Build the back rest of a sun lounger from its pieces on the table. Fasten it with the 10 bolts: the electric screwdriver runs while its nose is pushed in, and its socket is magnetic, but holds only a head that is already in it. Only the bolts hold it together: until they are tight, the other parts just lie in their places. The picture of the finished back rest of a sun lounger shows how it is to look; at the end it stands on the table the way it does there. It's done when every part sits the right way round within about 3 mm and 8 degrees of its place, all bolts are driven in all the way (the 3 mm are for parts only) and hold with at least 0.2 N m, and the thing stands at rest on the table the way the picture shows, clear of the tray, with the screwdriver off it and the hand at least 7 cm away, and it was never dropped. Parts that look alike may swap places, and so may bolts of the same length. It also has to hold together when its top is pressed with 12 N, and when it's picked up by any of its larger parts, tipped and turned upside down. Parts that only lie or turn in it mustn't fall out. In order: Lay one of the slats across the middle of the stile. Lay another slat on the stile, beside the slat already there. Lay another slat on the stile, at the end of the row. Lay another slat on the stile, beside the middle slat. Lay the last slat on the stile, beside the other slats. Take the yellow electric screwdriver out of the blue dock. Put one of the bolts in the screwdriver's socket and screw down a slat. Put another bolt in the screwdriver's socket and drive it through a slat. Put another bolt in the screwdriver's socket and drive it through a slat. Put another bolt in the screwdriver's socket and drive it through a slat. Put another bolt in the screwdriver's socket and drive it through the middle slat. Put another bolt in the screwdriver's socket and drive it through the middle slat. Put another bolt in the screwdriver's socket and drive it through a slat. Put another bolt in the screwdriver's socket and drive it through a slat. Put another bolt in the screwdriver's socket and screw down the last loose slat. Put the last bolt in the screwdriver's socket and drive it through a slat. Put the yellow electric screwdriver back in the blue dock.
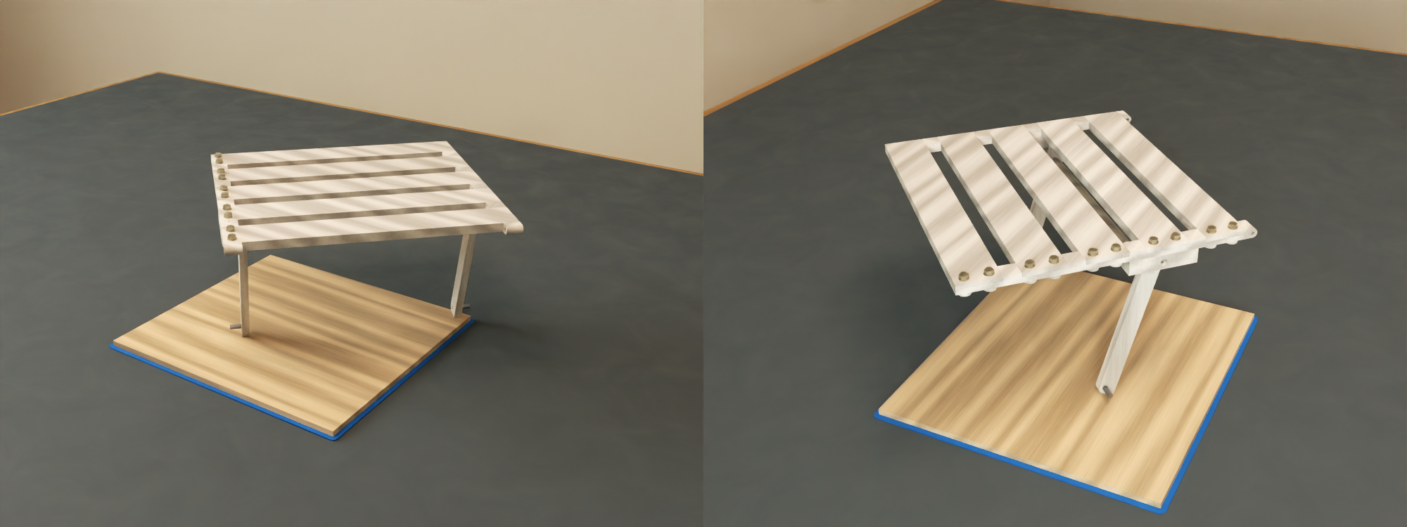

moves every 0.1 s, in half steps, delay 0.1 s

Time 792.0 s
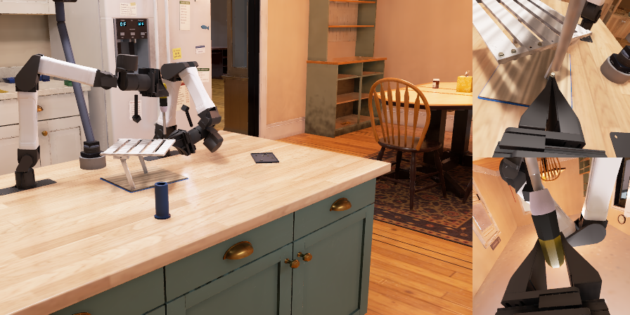C515 R436562732563506577422508563028 L430611728429533438436505576001

R506456501 L513478505
L511480504
R506460501502498483500 L507484503
R504468501501498485500 L504488501
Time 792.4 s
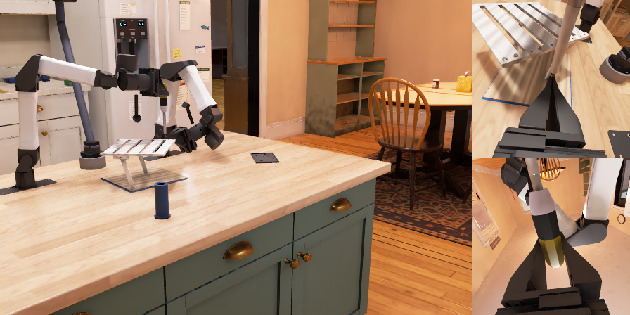C515 R436562732563505578422508563028 L431608729429533437436507576001

R502474502501498487500 L502490500500498498500
R504478499500498492500 L502490498498498500500
R504484501501494494500 L502488498
R504486501499492496500 L502488498498496502500
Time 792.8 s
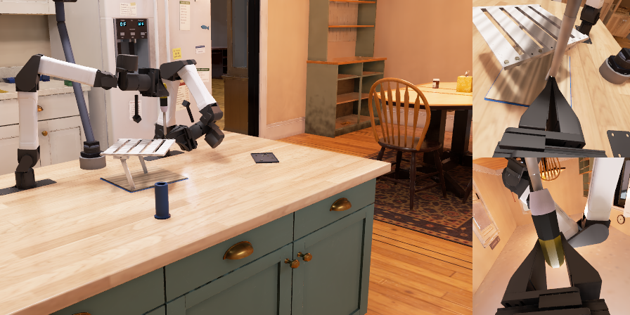C515 R436562732563505578422508562028 L431607729429533437436507576001

R502488500499490496500
R497482503501496496500
R491474504505502493500
R491474504
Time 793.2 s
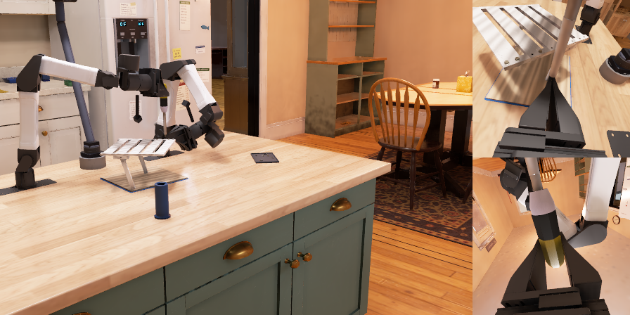C515 R436562732560506580420509559028 L431607729430533437435507576001

R492474502
hold
hold
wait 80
L502490498498498502515
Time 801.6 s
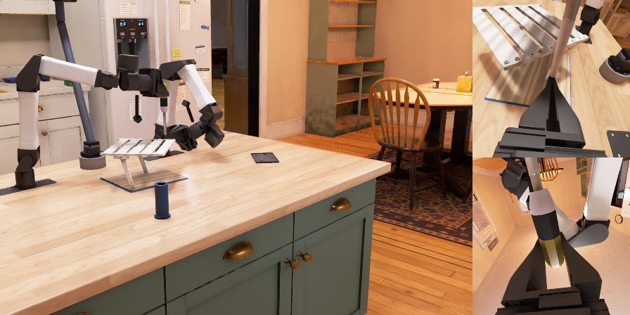C515 R436562733561506579421508561028 L431607729430533437435507576001

R493472504 L502490498498498502511
R493470504502500491500 L503492497
R495460503503500487500 L506496499498498500500
R497448503505500485500 L508500500500500500500
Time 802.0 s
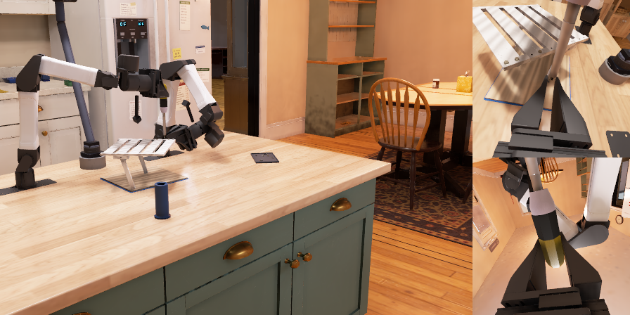C515 R436563733561507579421507561028 L431607729429533437435506576012

R497434503504500483500 L518498506502500500500
R496420501506500480500 L525494511503502497500
R491416498506506480500 L531478501510506490500
R487420495507514484500 L531464485516510480500
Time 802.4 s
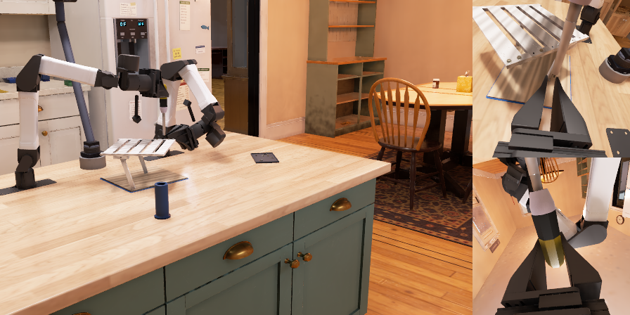C515 R436562732561507579421506561028 L433606730429533438436507576012

R484418485509530486500 L534452458522512470500
R482416473511542485500 L529448436526512461500
R483424459511552485500 L520462416530512458500
R486438448511556487500 L513482405532510458500
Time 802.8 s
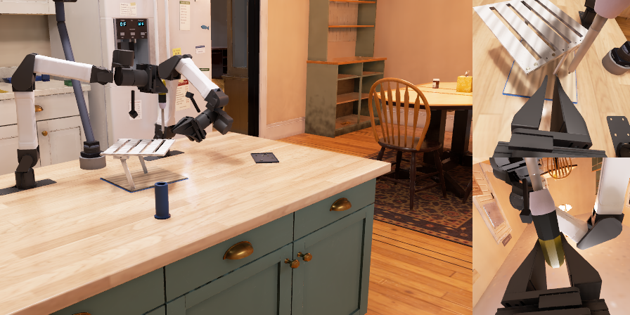C515 R435557730573506569431505572028 L439600724432550447442506581012

R491450443511556485500 L504504399532506458500
R495456442511552483500 L496522402528504461494
R497456451508542482500 L491538422524502470500
R498450464508530480500 L489548449518500480500
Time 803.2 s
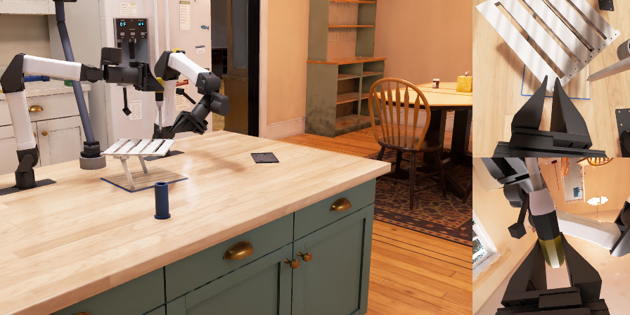C515 R435556719592505538462504592028 L439600707446576464448503585003

R495442479508518480500 L492542473511500487500
L495532487
L497530497
R494438501 L497532503508502498500
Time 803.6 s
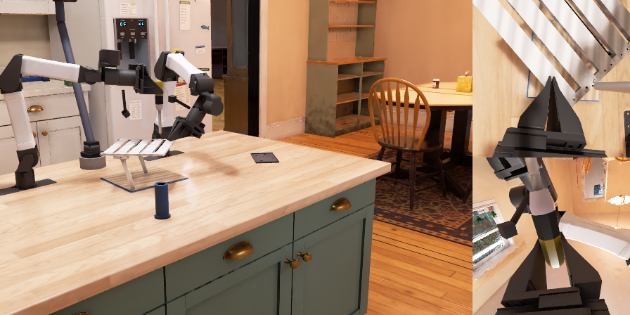C515 R435558716596506528472504596028 L439604702452581467447503585003

L499530506510502498500
L502530508513502495500
L502530510
L504530509515502493500
L504530509
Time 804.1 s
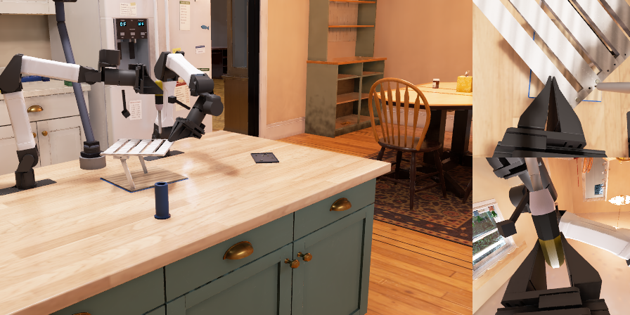C515 R435558716596506528472505596028 L439605702453582467447504585003

hold
hold
hold
hold
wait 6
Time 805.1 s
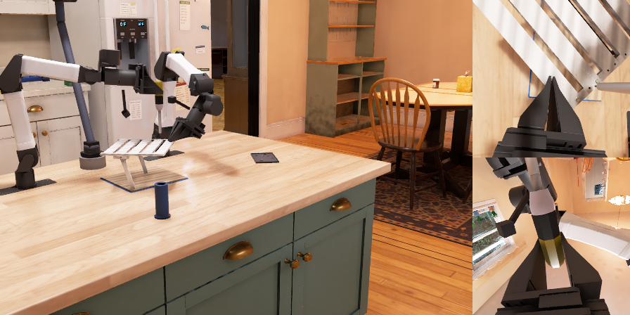C515 R435558716596506528472505596028 L439605702453582467448504585003

hold
hold
hold
hold
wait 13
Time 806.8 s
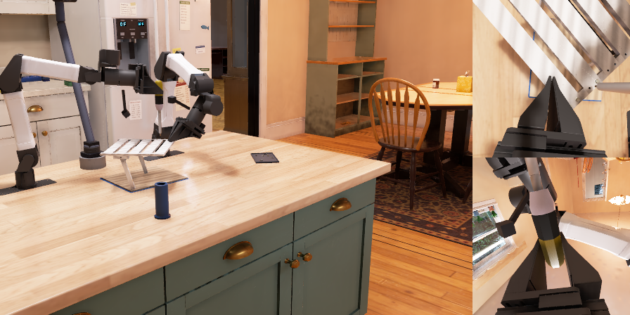C515 R435558716596506528472504596028 L439605702453582467448504585003

hold
hold
hold
hold
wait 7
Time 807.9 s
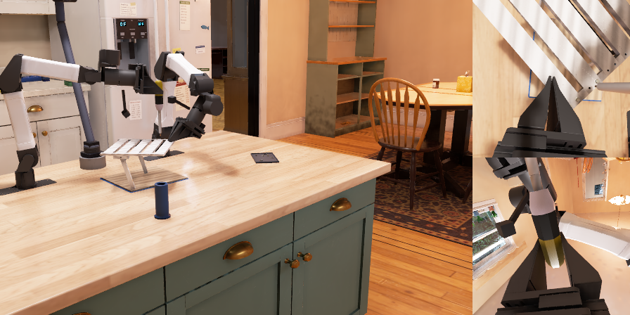C515 R435558716596506528472504596028 L439605702453582467448504585003

hold
hold
hold
hold
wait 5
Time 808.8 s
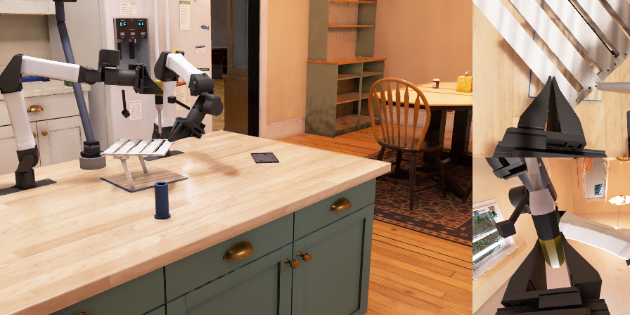C515 R435558716596506528472504596028 L439605702453582467448504585003

hold
hold
hold
hold
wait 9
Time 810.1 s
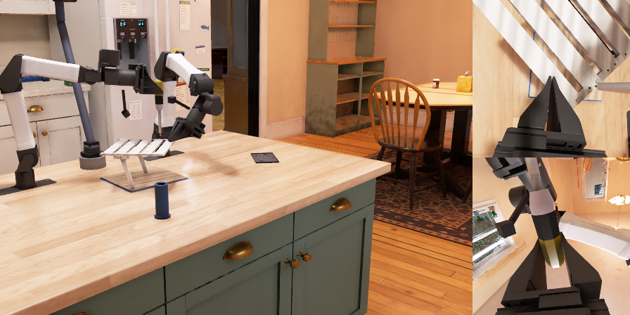C515 R435558716596506528472504596028 L439605702453582468448504585003

hold
hold
hold
hold
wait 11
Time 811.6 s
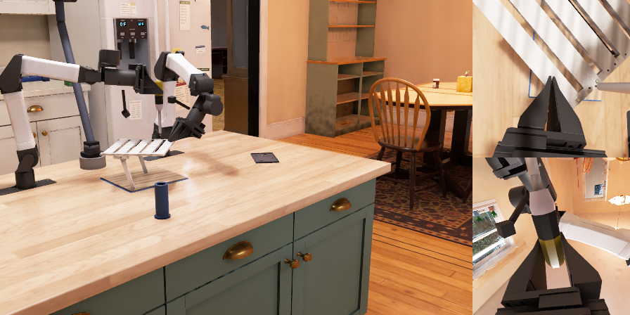C515 R435558716596506528472504596028 L439605702453582468448504585003

hold
hold
hold
hold
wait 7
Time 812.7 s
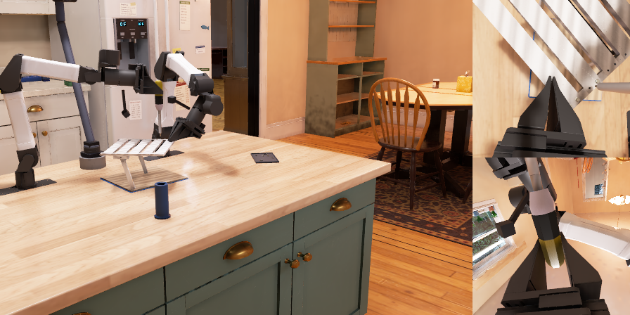C515 R435558716596506528472504596028 L439605702453582468448504585003

hold
hold
hold
hold
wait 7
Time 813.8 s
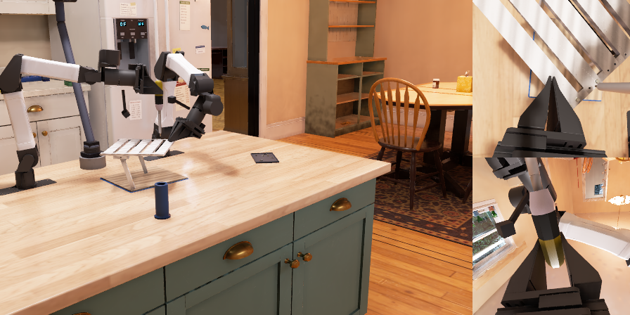C515 R435558716596506528472504596028 L439605702453582468448504585003

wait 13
R498442500508500480500
R504452501506500482500
R509462504505500485500
R512470506505500487500
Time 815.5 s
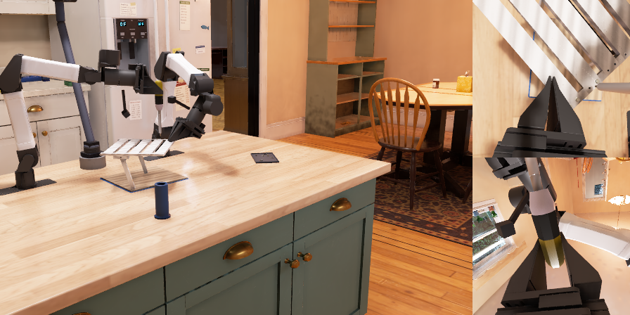C515 R435558715596506528472505596028 L439605702453582468448504585003

R515476505
R514474507505500487500
R512472506504500489500
R509470504
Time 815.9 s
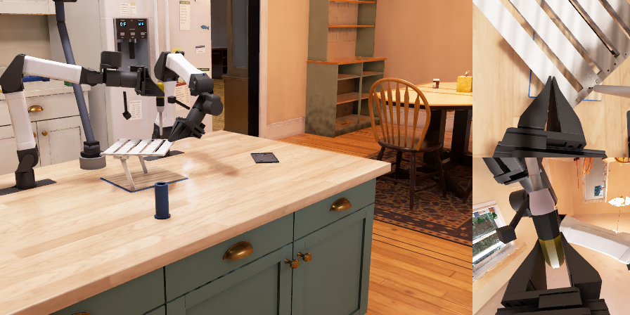C515 R436560716596507528472505596028 L439605702453582468448504585003

R507468503
R504466501505500487500
R505470503504500489500
R505474505
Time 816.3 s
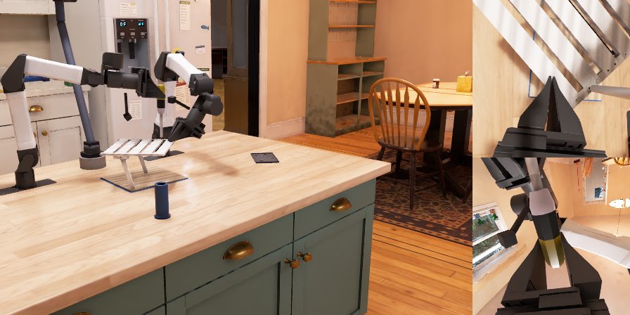C515 R437561716596508528472505596028 L439605702453582468448504585003

R504476501
R504476501504500491500
R505478503502500491500
R505478503
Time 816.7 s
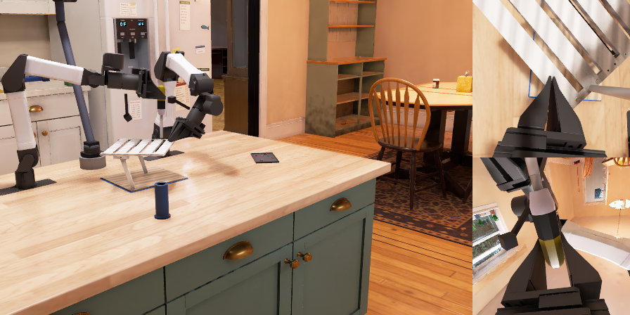C515 R437563716596509528471505596028 L439605702453582468448504585003

R506478501
hold
hold
R504478501
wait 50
R502494502502500498500
R500522500497500507500
R495556497494500518500
R489596496491500531500
R480636492486500546500
R468676487481500560500
R462698486478500566500
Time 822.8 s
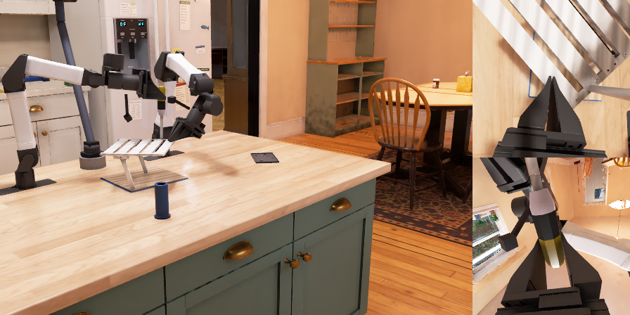C515 R437564716595510528471505596028 L439605702453582468448504585003

R456708485477500571500
R455712483477500573500
hold
R455708483
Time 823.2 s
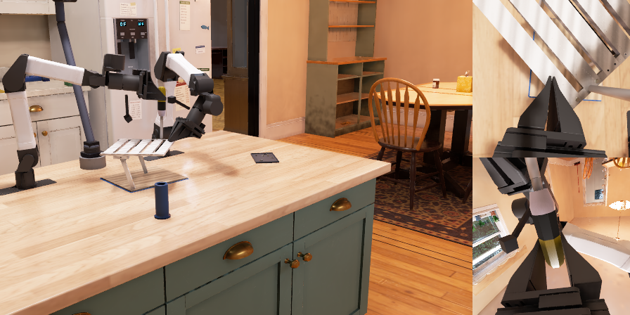C515 R437565716595512528471505596028 L439605702453582468448504585003

R455708483
R457708483
hold
hold
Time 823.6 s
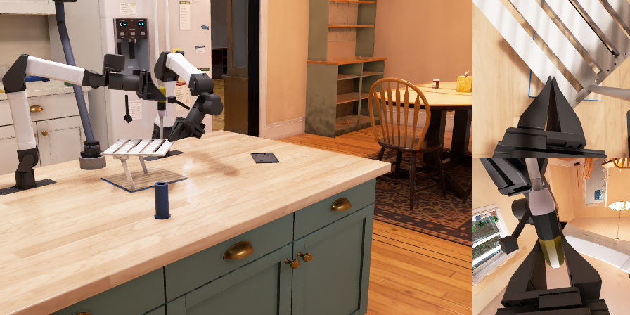C515 R437565716595512528471505596028 L439605702453582468448504585003

hold
hold
hold
R457708483
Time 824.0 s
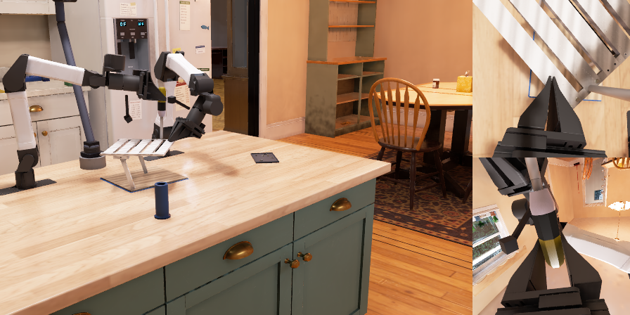C515 R437565716595512528471505596028 L439605702453582468448504585003

hold
hold
hold
hold
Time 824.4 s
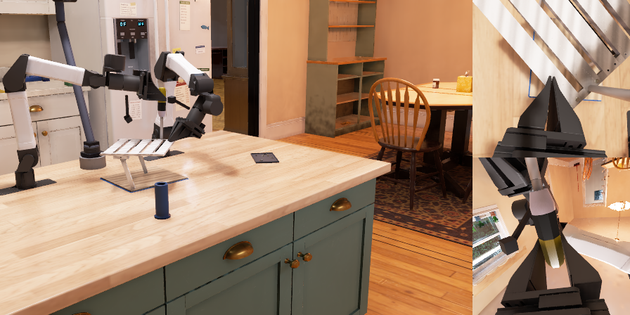C515 R437566717595512529471505596028 L439605702453582468448504585003

R457708483
R460708484
hold
hold
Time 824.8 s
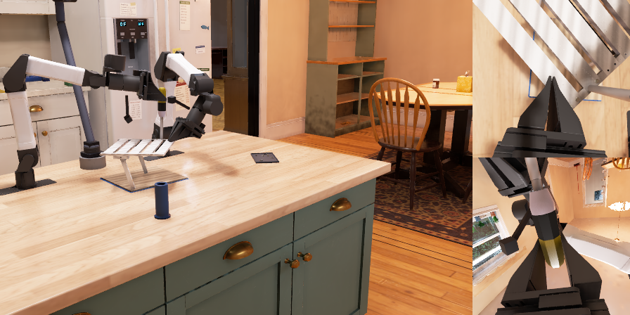C515 R437566717595512529471505596028 L439605702453582468448504585003

hold
hold
R457706483
hold
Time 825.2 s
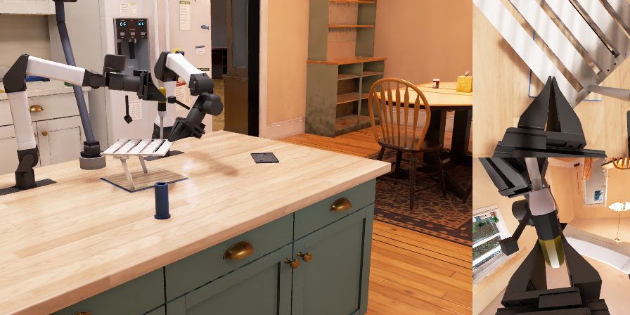C515 R438566717595512528471505596028 L439605702453582468448504585003

hold
hold
hold
hold
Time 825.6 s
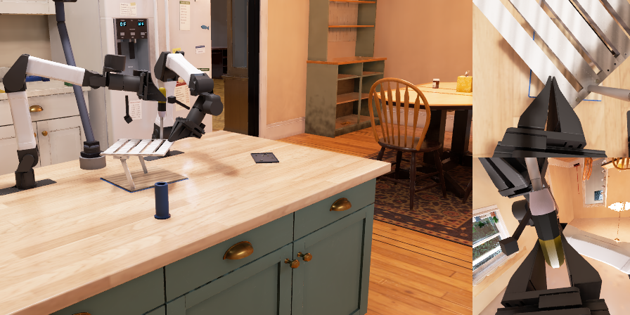C515 R438566717595512529471505595028 L439605702453582468448504585003

hold
hold
hold
R458706485
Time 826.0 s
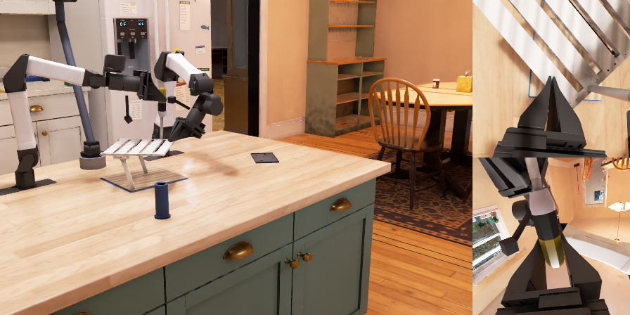C515 R438566717595512529471505595028 L439605702453582468448504585003

hold
hold
R457706481
R457702483
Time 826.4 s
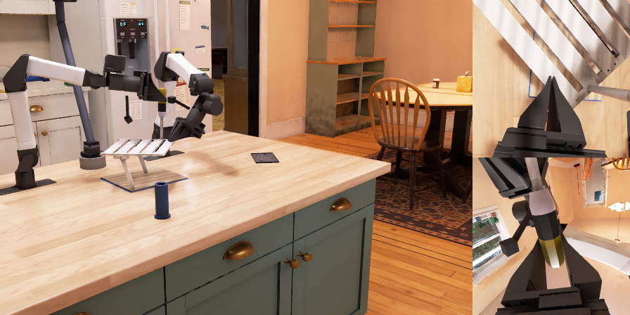C515 R438566717595513528471505596028 L439605702453582468448504585003

R457696483478502566500
R464672486482502557500
R475636487485502544500
R484598493491502533500
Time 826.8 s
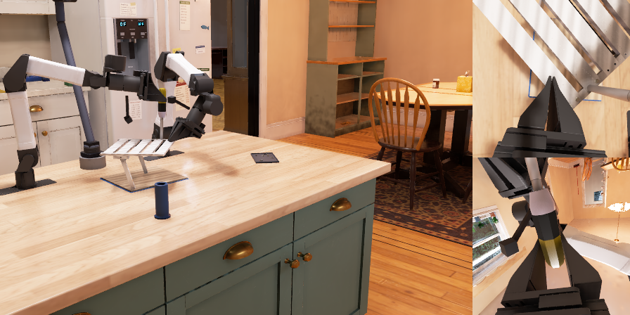C515 R438566717595512529471505595028 L439605702453582468448504585003

R497560495494502520500
R501526496498502509500
R504498499500502500500
R506488499501502496500
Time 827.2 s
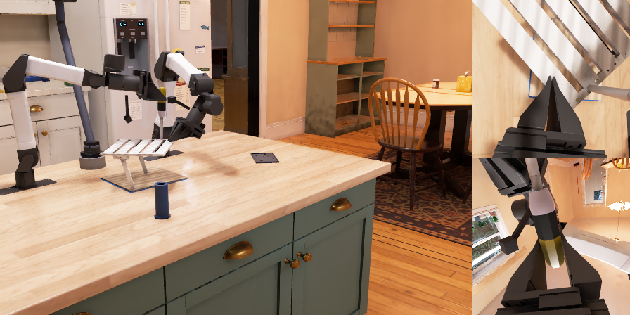C515 R437564716595510528471505596028 L439605702453582468448504585003

R508488498
hold
hold
hold
hold
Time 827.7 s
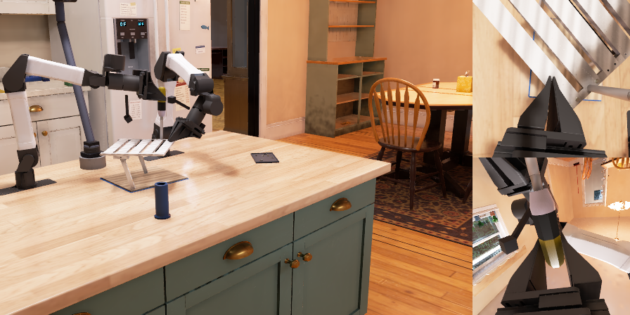C515 R438564716595510528471505596028 L439605702453582468448504585003

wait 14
R506486499503502495500
R502458498505502487500 L507534513
R495424497511500475500 L509536514515500495500
R492396494512500464500 L510542516517500494500
R487370495517500455500 L508546519519500494500
R485350495517500449500 L509550521519500492500
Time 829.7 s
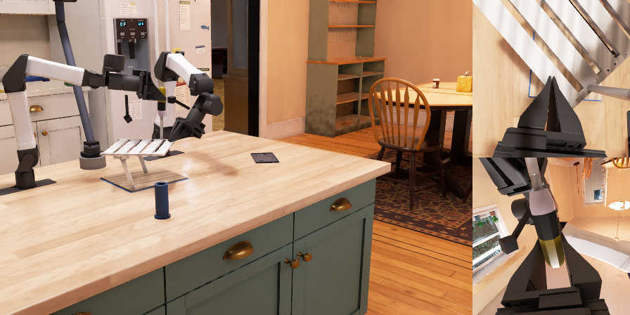C515 R437563716596509528471505596028 L440605702453582468447504585003

R482332494519500447500 L509552523521500491500
R486340491516500453500 L510554524
R488372494513498468500
R493412495508500482500
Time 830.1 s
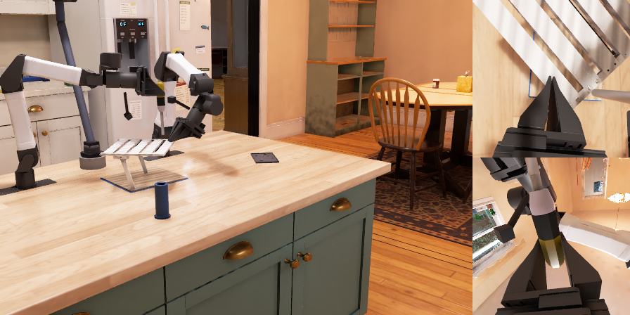C515 R436557715596501528472505596028 L440605702454582468447504585003

R494436493504500491500
R494442493
hold
hold
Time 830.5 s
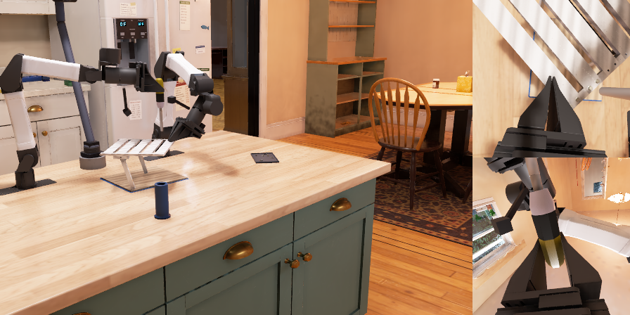C515 R436556715596504528471504596028 L440605702454582468448504585003

hold
hold
hold
hold
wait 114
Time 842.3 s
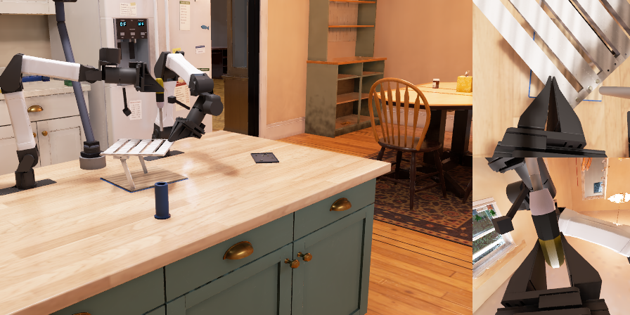C515 R436555715596504528472504596028 L439605702453582467447504585003

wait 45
L509552523
R498440498 L507546521519500494500
L506536517515500495500
L502518510509500496500
L505500505505500495500
L514484507503498495500
L526474515505496493500
L549482526508490492500
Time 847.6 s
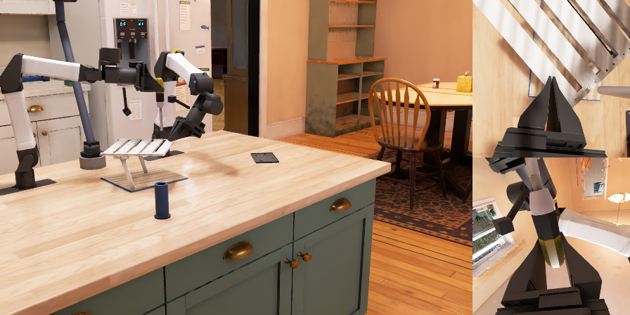C515 R436555715596504528472504596028 L440604702453582468447503585003

L575494541514484489500
L592508553518480488500
L598516562520480487500
L599522568522480489500
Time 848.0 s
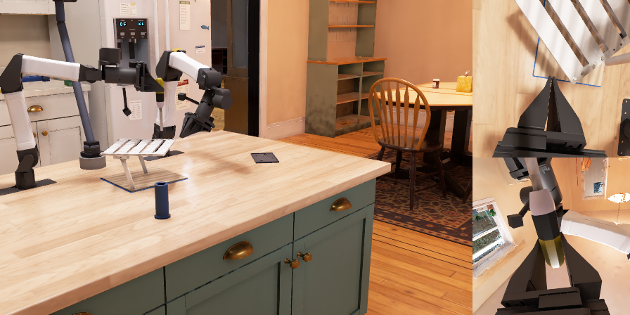C515 R436555715596504528472504596028 L451603709461587470439500580003

L599524574524478490508
L601524576524478490500
L601526576522478489500
L597530577522480489500
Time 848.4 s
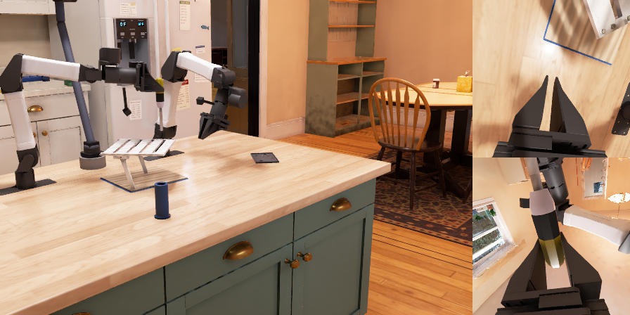C515 R436555715596504528472504596028 L468607721469593478429494571011

L594532579522478489500
L596534579522478487500
L596534579522478487500
L593532575522478487500
